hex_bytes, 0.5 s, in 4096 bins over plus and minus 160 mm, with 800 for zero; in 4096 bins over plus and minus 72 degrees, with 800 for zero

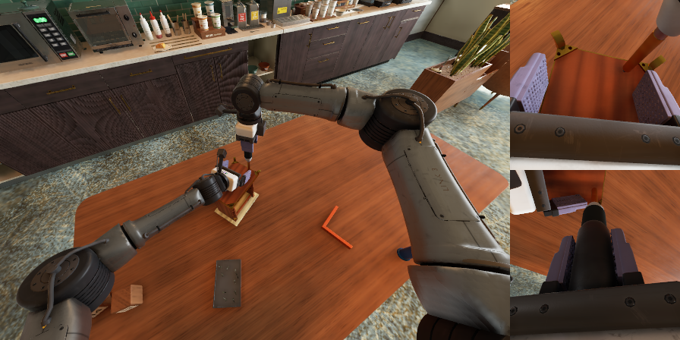R -18 409 407, -1 100 0, 28 0 96, 34. L -73 550 400, 43 45 78, 88 0 -48, 94. Base. Head -27 54. Camera 762, 0 81 59, 100 0 0

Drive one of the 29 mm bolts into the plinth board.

7FB80C807800800800FFF800800800800800800000800800800800800
